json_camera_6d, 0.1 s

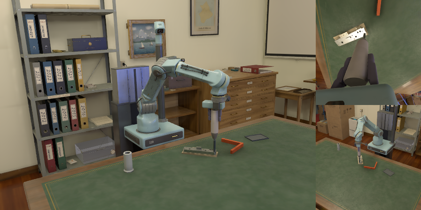R 300 68 1364, 4 97 25, 87 8 -48, 37. Base. Camera 608, -4 -97 -24
{"arm": {"position": [0.300, 0.068, 1.364], "rotation": [0.483, -0.242, 0.842, 0.875, 0.084, -0.477], "gripper": 0.037}, "base": [0.000, 0.000, 0.000]}

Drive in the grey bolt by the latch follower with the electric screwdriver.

{"arm": {"position": [0.299, 0.070, 1.364], "rotation": [0.481, -0.238, 0.844, 0.875, 0.079, -0.477], "gripper": 0.027}, "base": [0.000, 0.000, 0.000]}
